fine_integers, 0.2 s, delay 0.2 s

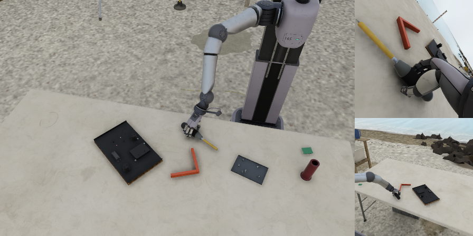R 547 -409 18, 0 0 -100, 85 -53 0, 48, tips 13 10 104, 18 71 105, 4 70 105, -10 70 102. Base. Camera 1402 -291 1125, -64 -15 -76, -22 98 -1
54682,-40894,1802,-27447,-15214,36,4770,1265,987,10418,1755,7057,10545,367,6977,10501,-1018,7022,10211,0,0,0

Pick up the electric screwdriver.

54688,-40889,1810,-27437,-15212,35,3493,1269,1609,10418,1753,6271,10546,369,6218,10504,-1016,6261,10213,6,4,0
